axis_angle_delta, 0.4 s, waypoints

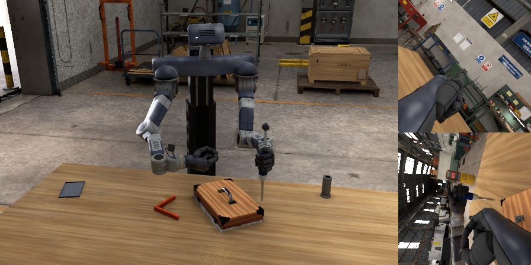R 604 -62 282, -53 79 31, 69 62 -38, 0, tips 17 40 106, 20 51 107, 7 45 63, -10 43 56, -22 42 51. L 755 53 293, 49 -87 4, -87 -49 -10, 0, tips 55 -100 78, 22 -32 66, 5 -33 71, -11 -31 70, -29 -45 76. Base. Camera 2121 -371 946, -92 15 -35, 16 99 -1

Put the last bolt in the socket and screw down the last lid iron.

right position: 0.4 0.0 0.5; rotation: -0.38 0.74 0.56 0.9; thumb: 0.0 0.4 -0.2; index: 0.0 -0.3 -0.1; middle: 0.0 0.0 0.0; ring: 0.0 0.0 0.0; little: 0.0 -0.1 0.0
left position: 0.2 -0.1 -3.1; rotation: -0.31 -0.13 0.94 0.8; thumb: 0.0 0.0 0.0; index: 0.0 -0.3 -0.4; middle: 0.0 -0.4 -0.7; ring: -0.1 -0.3 -0.6; little: 0.0 0.0 -0.2
base: 0.0 0.0 0.0
